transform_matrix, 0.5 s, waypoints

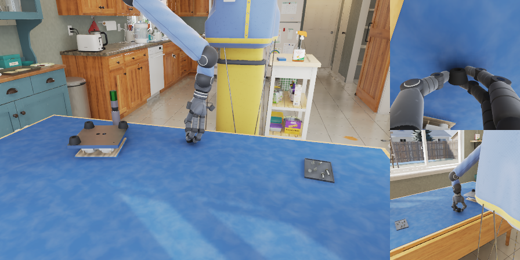R 698 -120 29, 16 -21 -97, 79 61 0, 24, tips 0 -22 175, 15 30 178, -15 18 175. Base. Camera 1792 206 522, -89 -25 -38, -27 96 0
matrix: -0.594 0.789 0.159 0.698 0.761 0.615 -0.206 -0.120 -0.260 -0.001 -0.966 0.029; gripper: 0.024; thumb: 0.000 -0.022 0.175; index: 0.015 0.030 0.178; middle: -0.015 0.018 0.175
base: 0.000 0.000 0.000

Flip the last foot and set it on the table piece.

matrix: -0.613 0.788 0.059 0.699 0.785 0.615 -0.076 -0.121 -0.096 0.000 -0.995 0.033; gripper: 0.009; thumb: 0.000 0.003 0.163; index: 0.015 -0.003 0.166; middle: -0.015 0.008 0.172
